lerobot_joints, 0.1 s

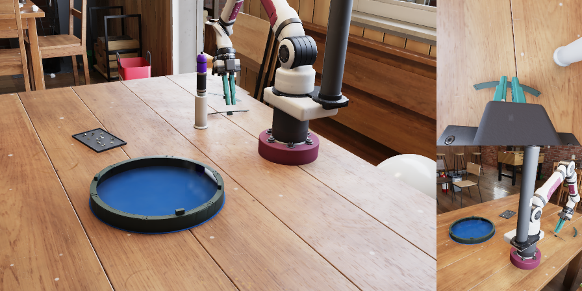R joints 92 46 97 -16 73 165, 5 -328 51, 7 42 -91, 99 -16 0, 8. Camera 787 1018 585, -44 -80 -41, -88 47 3
{"j1.pos": 91.7, "j2.pos": 46.2, "j3.pos": 96.6, "j4.pos": -16.1, "j5.pos": 73.0, "j6.pos": 164.9, "grip.pos": 10}

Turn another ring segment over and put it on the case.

{"j1.pos": 91.6, "j2.pos": 47.1, "j3.pos": 96.2, "j4.pos": -16.3, "j5.pos": 72.6, "j6.pos": 165.3, "grip.pos": 11}
